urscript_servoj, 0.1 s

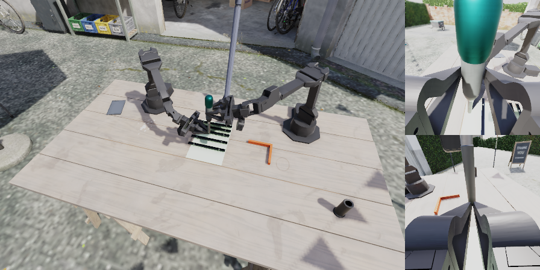R joints 41 18 99 96 38 69, 406 -8 958, 15 94 -30, 99 -16 -1, 2. L joints 40 13 82 74 43 99, 408 3 1091, 12 -96 -25, -99 -12 0, 29. Camera 1066 196 1683, -64 -22 -73, -29 96 -3
servoj([0.7092, 0.3089, 1.7345, 1.6743, 0.6673, 1.1984]) # right
rq_move(249) # right
servoj([0.6969, 0.2197, 1.4360, 1.2888, 0.7576, 1.7212]) # left
rq_move(143) # left

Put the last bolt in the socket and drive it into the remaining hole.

servoj([0.7091, 0.3089, 1.7335, 1.6705, 0.6673, 1.1994]) # right
rq_move(255) # right
rq_move(182) # left
